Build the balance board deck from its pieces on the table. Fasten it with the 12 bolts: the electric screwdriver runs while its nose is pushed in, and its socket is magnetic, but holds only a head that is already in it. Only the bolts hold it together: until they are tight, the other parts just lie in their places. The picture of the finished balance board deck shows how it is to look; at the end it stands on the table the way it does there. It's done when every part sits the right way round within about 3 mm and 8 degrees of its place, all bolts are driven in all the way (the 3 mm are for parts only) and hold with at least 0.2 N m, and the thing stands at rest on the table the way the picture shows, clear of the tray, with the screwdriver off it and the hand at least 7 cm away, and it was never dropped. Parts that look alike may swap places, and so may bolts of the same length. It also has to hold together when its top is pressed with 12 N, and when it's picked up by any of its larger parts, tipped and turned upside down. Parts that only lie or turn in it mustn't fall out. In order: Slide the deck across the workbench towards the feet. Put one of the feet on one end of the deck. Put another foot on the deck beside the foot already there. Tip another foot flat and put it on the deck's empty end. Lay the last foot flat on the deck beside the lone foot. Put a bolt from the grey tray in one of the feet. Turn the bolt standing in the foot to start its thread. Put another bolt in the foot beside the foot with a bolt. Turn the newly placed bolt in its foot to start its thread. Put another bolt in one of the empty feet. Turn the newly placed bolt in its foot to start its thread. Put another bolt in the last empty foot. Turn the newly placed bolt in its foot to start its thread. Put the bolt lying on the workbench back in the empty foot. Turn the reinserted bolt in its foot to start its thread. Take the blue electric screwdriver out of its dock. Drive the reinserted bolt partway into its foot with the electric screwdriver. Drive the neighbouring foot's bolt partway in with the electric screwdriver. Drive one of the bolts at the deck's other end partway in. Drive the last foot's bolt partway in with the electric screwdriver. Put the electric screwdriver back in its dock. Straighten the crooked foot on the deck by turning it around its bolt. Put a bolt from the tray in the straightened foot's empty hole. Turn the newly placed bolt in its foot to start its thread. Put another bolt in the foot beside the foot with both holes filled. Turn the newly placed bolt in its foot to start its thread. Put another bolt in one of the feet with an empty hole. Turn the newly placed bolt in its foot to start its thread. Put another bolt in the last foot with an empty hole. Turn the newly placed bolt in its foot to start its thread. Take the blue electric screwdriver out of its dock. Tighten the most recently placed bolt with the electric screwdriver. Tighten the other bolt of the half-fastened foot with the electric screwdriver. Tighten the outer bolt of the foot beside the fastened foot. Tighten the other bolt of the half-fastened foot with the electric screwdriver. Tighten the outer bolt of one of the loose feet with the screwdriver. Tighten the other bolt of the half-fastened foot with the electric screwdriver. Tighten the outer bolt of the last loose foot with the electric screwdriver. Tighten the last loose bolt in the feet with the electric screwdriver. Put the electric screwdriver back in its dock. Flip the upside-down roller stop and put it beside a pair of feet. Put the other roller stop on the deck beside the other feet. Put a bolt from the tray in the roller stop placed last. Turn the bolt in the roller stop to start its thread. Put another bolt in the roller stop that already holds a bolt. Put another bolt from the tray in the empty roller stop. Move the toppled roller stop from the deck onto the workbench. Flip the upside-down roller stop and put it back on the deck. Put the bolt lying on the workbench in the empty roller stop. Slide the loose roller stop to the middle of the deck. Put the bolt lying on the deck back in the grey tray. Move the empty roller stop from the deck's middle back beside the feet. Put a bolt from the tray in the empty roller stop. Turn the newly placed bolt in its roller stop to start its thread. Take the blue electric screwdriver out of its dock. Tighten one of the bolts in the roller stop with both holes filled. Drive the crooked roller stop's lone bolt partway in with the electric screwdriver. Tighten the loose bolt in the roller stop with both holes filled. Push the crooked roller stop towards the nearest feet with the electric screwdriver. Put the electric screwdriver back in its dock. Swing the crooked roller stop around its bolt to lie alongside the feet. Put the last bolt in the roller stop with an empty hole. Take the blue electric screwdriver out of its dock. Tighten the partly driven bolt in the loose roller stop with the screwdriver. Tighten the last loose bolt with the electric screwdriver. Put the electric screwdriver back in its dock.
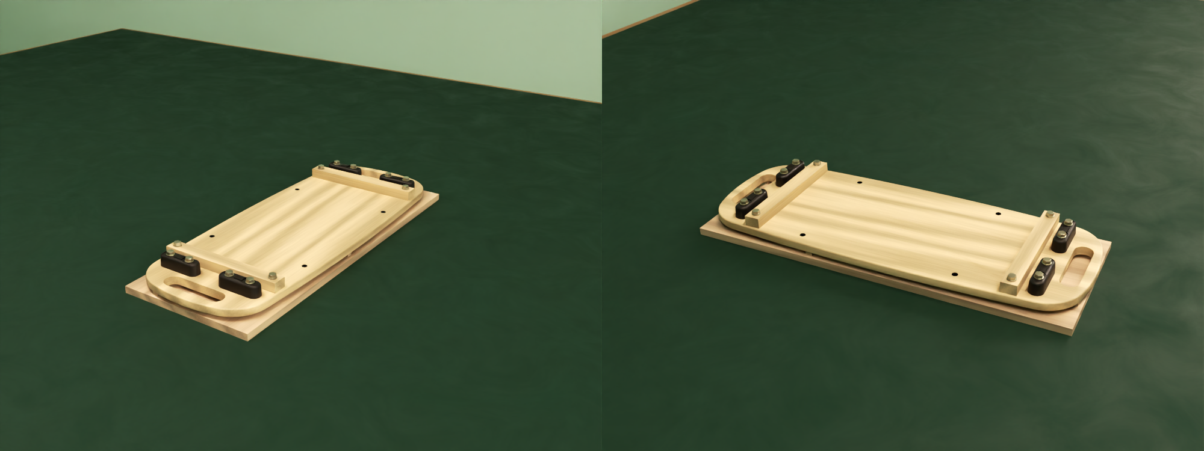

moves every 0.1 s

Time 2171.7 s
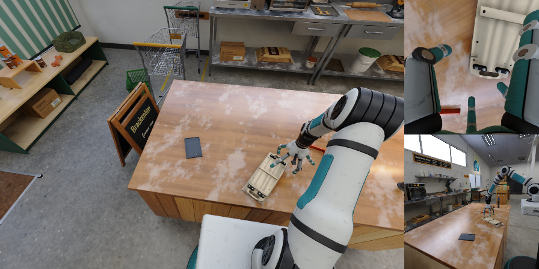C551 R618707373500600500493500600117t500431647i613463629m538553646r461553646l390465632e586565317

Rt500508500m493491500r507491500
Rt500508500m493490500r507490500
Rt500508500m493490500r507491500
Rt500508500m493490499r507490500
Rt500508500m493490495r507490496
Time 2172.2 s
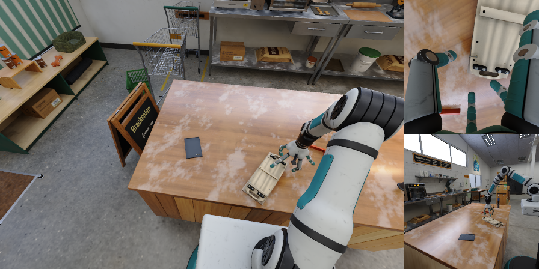C551 R618707373500600500493500600087t500443647i613463629m528539646r471540647l390465632e586565317

Rt500509500m493491491r507490492
Rt500510500m494491489r507491489
Rt500511497m494492491r506492490
Rt500511493m494492494r506492493
Rt500511489m493491497r506491496
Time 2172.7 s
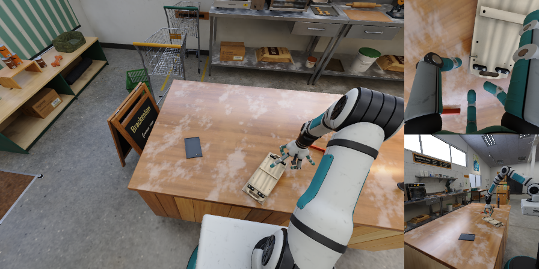C551 R618707373500600500493500600053t500459644i613463629m518525634r482526634l390465632e586565317

Rt500510489m494492499r506492499
Rt500510492m497496499r503495499
Rt500509496m497496500r503496500
Rt500508499m497497500r503496500
Rt500506500m498497500
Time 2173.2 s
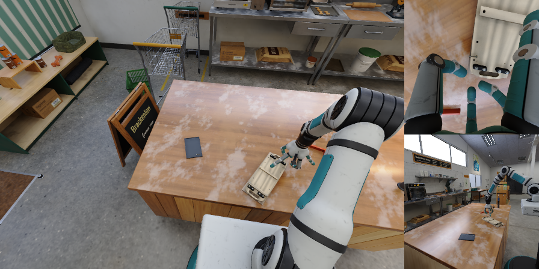C551 R618707373500600500493500600029t500474633i613463629m512517633r488517633l390465632e586565317

Rt500505500
Rt500506500
Rt500501499m499499499r501499499l497499497
Rt500505496i498501502m496495496r503495496l499499499
Rt500501500i499500500m500500501r500501500l496499496
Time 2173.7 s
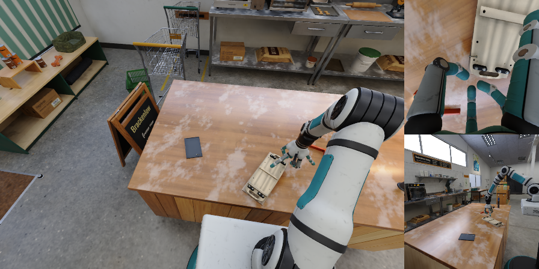C551 R618707373500600500493500600020t500480631i613464629m510514632r490514632l390464632e586565317

Rt500502501m501501501r499501501
Ri501499499l497499497
Rt500500501l497499497
hold
hold
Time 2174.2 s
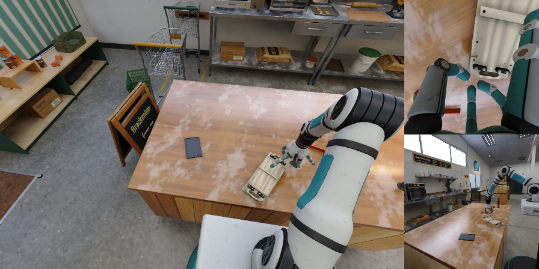C551 R618707373500600500493500600021t500481633i613463629m511515633r489515633l389464631e586565317

hold
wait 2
R499499498500507500500
R498499497500524500500
R496500496500538500500
R495501495500544500500
